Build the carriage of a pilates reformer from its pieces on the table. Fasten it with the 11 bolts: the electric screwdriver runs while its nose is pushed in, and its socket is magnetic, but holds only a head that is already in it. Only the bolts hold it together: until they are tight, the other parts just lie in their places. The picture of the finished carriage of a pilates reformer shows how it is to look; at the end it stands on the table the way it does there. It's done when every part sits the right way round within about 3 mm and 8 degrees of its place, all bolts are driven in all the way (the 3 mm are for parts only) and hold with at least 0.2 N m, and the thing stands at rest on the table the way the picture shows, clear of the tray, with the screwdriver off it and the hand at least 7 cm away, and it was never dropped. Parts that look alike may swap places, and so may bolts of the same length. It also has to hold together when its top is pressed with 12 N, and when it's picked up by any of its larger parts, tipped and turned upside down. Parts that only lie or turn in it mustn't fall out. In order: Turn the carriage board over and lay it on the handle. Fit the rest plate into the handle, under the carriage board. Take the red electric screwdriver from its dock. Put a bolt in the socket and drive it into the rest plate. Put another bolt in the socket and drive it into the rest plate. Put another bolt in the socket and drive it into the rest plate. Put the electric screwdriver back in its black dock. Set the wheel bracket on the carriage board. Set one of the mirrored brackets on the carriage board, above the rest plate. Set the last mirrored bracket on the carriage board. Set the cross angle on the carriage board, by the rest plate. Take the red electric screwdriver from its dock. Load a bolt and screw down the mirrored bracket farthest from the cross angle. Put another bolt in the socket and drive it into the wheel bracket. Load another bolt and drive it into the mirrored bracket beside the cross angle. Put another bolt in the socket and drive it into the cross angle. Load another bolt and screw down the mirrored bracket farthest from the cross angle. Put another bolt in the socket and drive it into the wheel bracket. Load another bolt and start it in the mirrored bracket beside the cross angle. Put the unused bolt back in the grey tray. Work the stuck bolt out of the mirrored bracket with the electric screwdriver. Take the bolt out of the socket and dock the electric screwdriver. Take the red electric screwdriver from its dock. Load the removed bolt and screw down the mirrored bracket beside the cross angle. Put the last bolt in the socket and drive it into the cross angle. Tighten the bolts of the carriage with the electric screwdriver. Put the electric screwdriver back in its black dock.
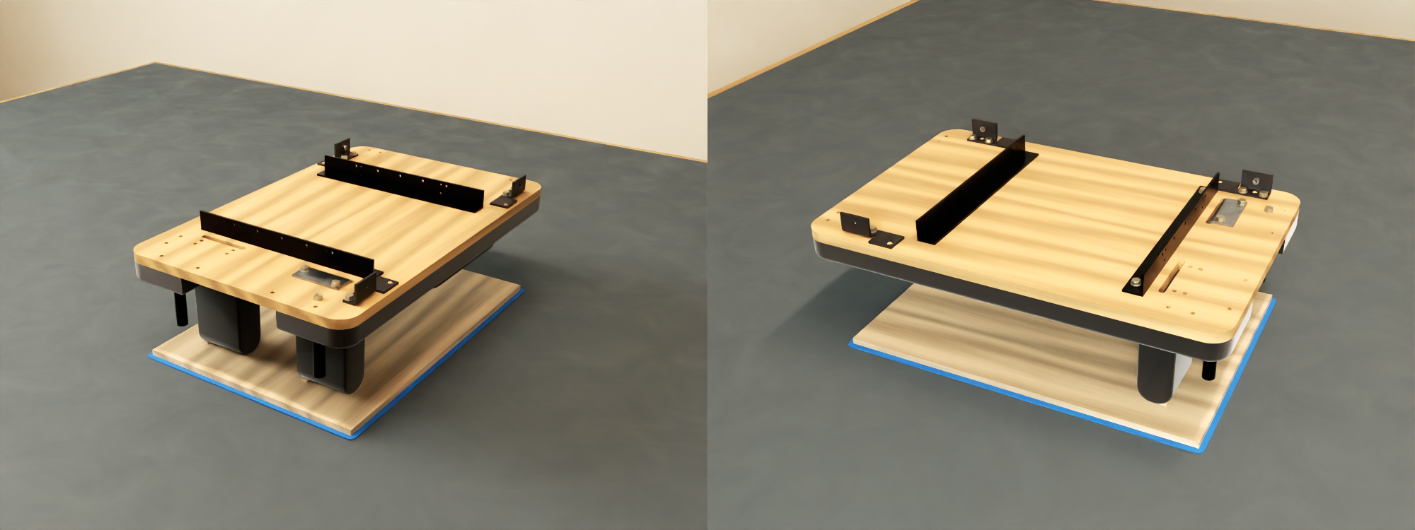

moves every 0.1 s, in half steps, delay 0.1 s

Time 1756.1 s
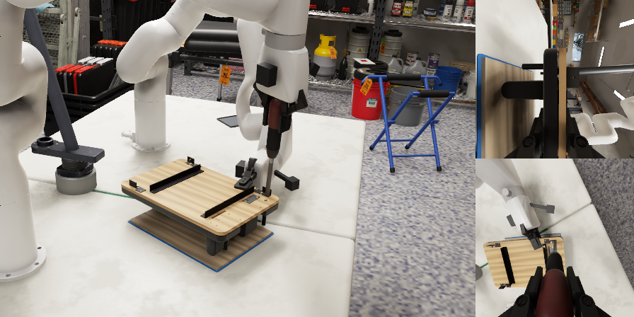C524 R523584486500599511570508429033e419515454 L508632500462501407499400499024e489538587

hold
hold
hold
hold
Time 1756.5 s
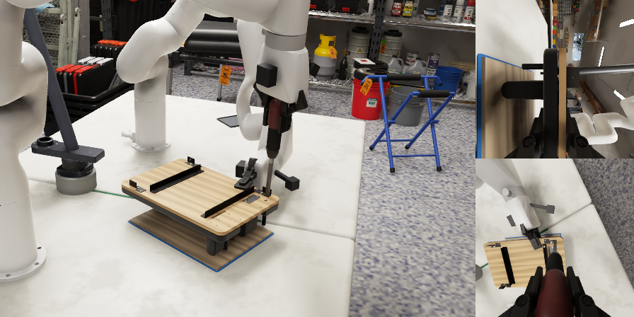C524 R523584486500599511570508429033e419515453 L508632500462502407499400498024e489538587

R499504502
R503502499
R503500502498500503500
R503500502
